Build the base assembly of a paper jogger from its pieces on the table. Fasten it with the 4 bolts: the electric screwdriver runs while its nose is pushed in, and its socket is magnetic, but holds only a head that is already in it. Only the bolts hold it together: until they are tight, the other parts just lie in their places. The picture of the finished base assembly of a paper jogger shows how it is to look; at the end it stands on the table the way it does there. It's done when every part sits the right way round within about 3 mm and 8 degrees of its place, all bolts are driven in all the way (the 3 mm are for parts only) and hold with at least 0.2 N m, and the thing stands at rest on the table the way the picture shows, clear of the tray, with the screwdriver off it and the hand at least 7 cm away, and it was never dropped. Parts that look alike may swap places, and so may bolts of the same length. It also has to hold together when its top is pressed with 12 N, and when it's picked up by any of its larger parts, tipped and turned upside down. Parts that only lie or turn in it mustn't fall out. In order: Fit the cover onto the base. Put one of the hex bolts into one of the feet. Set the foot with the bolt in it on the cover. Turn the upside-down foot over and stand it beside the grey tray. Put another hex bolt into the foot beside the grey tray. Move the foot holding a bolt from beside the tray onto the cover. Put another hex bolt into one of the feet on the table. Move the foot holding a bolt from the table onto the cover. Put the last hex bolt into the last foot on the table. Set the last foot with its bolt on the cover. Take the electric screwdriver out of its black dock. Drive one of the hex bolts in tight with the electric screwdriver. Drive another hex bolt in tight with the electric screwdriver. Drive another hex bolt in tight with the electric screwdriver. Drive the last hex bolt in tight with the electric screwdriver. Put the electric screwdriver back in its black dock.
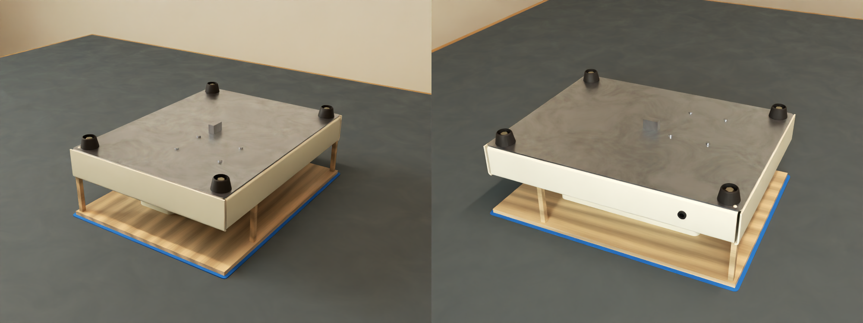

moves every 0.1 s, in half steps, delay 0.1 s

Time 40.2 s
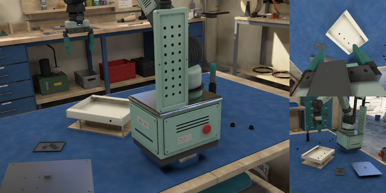C520 R425568590500600500587500550094e486482542

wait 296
R500500500500500500460
R498506484500496500460
R495516460500488500460
R491524437502480502460
R489530421502476502460
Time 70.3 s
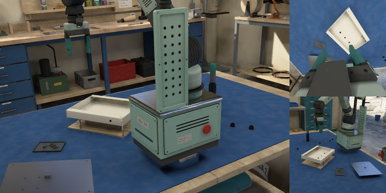C520 R425570586500600500585500553073e486481541

R488532411502474502472
R487534407502472502500
R489536409502472502500
R490540411502472502500
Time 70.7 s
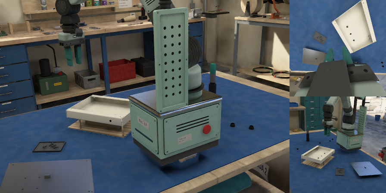C520 R422578565498600502571500570030e487478534

R489542407500470502500
R489540403500470502500
R489538405500472502500
R487540403500472502500
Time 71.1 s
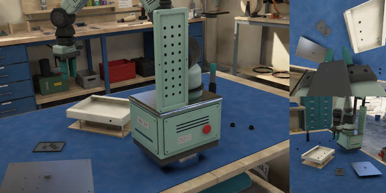C520 R420587545496600503554500584030e485478529

R487540405501472504500
R487536405501472504500
R489536405500472502500
R489536403500472502500
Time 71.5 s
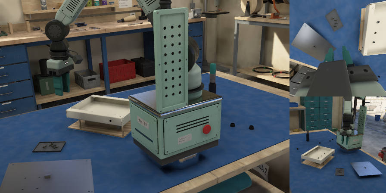C520 R417595524493600502535500594030e481479523

R489538403501470504500
R491540404501470504500
R493540406500472502500
R491540404500472502500
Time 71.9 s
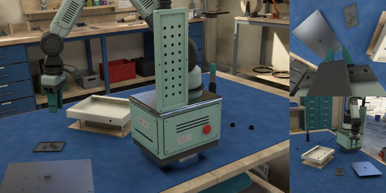C520 R416603503491600501514500599030e474483516

R487540405501472504500
R481538406499472504500
R483538409498472502500
R491536422500476502500
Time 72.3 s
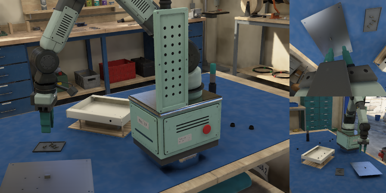C520 R413612483489599499493500600030e466489506

R495530434500480502500
R495520446498484502500
R497512466498490502500
hold
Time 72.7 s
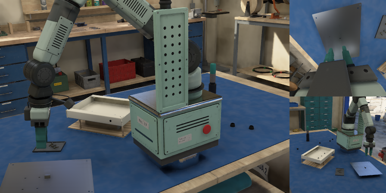C520 R412618470488599497479500598030e461494498

hold
hold
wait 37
R498510500
R498532502
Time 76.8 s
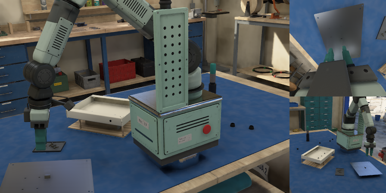C520 R412618469488599497479500598030e461495497

R501554510
R505572520500502498500
R505580524
R501580520
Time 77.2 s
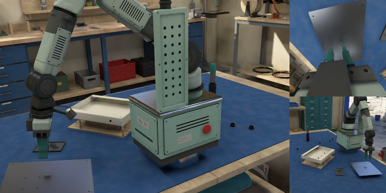C520 R412626470488599497479500598030e456501496

R496570513502500500500
R493564507
R492550501500500500500
R494536501
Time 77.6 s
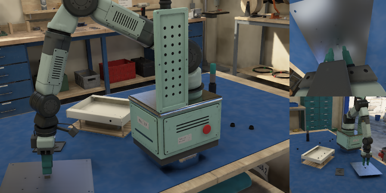C520 R411644474489599498480500598030e448512492

R494524499
hold
hold
R502500500500500500470
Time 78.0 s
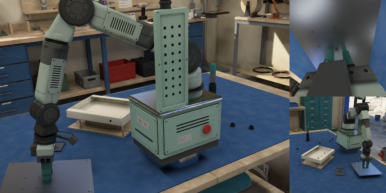C520 R410650474489599498480500598030e446517491

hold
R500500500
hold
hold
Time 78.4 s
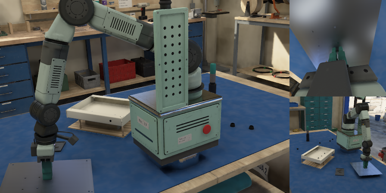C520 R410650474489599498480500598009e446517491

hold
hold
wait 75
R500488500
R500462502
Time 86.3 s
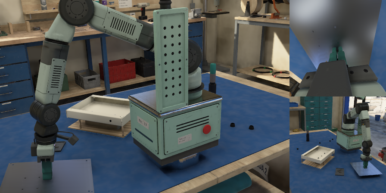C520 R410650474489599498480500598008e446517491

R498434502500496500500
R501418508500488500500
R506420517500478500500
R512436531500470500500
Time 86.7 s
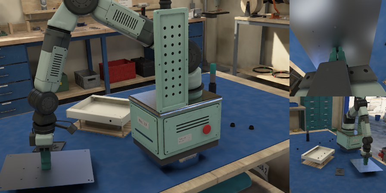C520 R411638475490599498476500597008e450508496

R516448544500464500500
R521454552500462498500
R524460555500464498500
R526464559500464498500
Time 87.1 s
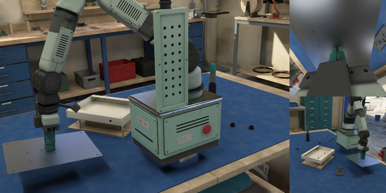C520 R414627483491600495452500588008e456499509

R526468559502464498500
R524470555502464500500
R524472557502462500500
R526474559500462498500
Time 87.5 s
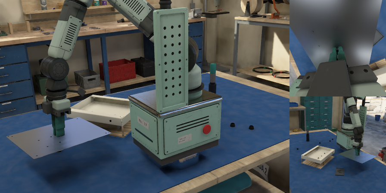C520 R419620496494600494429500571008e461494524

R524476559500464498500
R525478563502464500500
R525478563502464500500
R523478563502464500500
